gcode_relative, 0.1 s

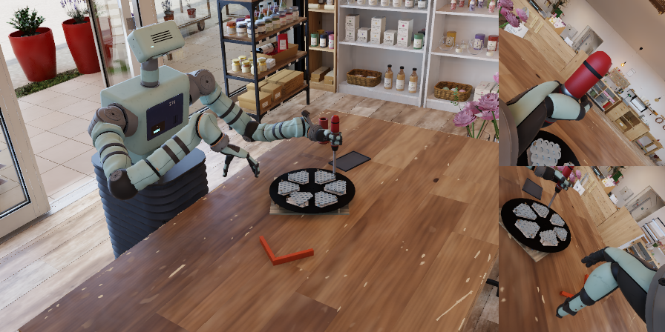R 542 -99 217, 1 0 -100, 82 57 1, 81, tips 13 -11 103, 18 87 105, 3 89 105. L 684 268 195, 64 -77 1, -76 -64 9, 0, tips 29 -53 86, 16 -30 58, 5 -30 57. Base. Camera 1442 -1170 1007, -55 68 -48, 80 60 -7

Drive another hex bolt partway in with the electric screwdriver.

G4 P0
